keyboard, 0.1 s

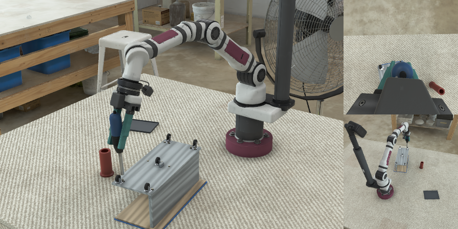R -171 633 1240, -26 92 -29, -71 1 70, 32. Camera 887, -1 41 91, 100 3 0

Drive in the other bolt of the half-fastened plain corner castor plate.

> a1 f2 x32
